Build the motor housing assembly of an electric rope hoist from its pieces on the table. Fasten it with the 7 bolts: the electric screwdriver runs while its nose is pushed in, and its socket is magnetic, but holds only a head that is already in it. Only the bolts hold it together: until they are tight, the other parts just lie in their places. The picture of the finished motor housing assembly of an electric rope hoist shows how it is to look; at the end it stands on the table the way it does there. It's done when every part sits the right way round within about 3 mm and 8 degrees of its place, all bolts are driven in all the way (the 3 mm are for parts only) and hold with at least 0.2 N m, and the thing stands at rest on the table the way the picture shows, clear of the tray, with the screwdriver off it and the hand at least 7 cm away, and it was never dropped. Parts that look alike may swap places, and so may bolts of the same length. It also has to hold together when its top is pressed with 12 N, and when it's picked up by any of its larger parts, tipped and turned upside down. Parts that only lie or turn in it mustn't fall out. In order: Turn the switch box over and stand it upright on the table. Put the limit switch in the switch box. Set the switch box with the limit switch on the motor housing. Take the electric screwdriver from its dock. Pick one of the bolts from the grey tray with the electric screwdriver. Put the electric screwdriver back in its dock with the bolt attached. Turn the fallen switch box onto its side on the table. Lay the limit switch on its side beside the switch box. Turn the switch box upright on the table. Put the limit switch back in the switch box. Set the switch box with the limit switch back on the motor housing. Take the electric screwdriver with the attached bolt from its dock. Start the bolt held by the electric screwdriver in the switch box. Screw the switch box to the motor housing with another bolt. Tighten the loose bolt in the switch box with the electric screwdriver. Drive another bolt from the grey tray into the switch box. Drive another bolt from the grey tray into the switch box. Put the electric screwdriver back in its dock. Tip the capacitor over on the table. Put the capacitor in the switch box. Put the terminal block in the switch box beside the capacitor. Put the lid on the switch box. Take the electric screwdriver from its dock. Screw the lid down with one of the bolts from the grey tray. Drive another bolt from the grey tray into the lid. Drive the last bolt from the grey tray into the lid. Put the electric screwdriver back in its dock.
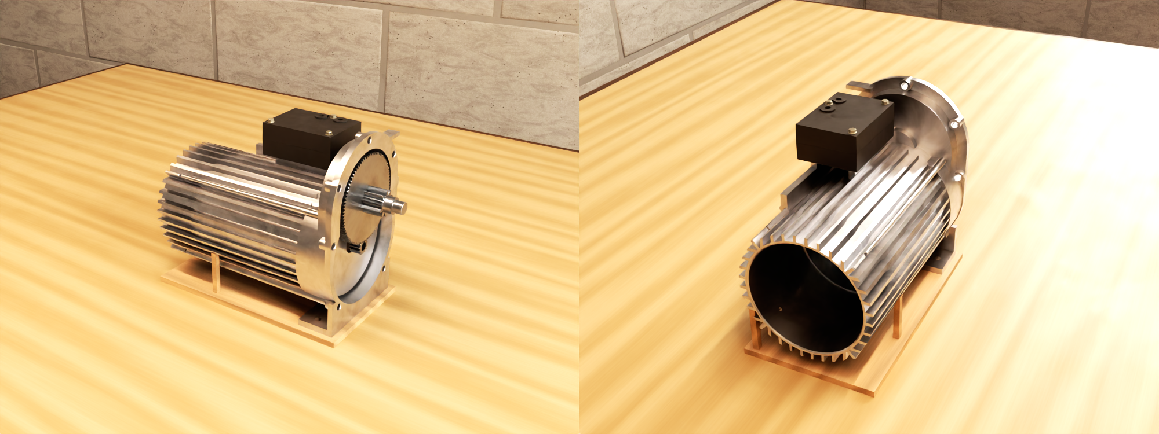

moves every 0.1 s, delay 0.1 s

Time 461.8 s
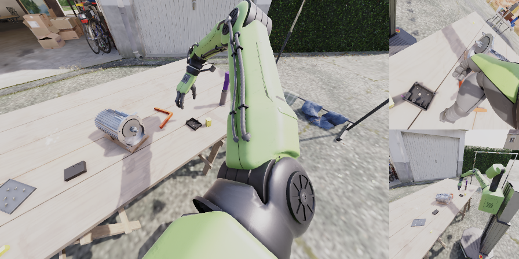C550 R491605385502600505430505429079t515500624i523594625m506594625r490540566e529521345 E452550

R499527500e500527500
R499529500e499530500
R499528500e500531500
R499524501e500529499
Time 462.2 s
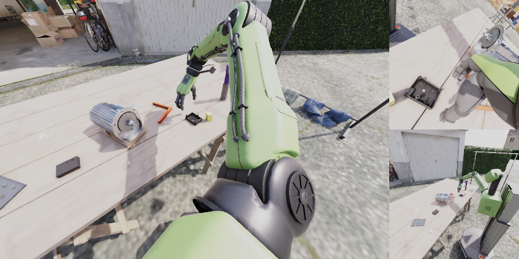C550 R491607384503600506430506429079t515500624i523594625m506594625r490540566e529522345 E452550

R500519501e500525499
R499511500e500518499
R499503500
hold
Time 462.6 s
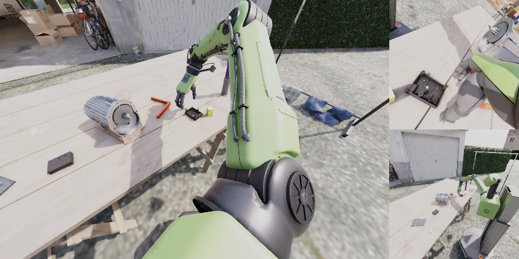C550 R491605385502600505430505429079t515500624i523594625m506594625r490540566e529522345 E452550

hold
hold
hold
R500501500
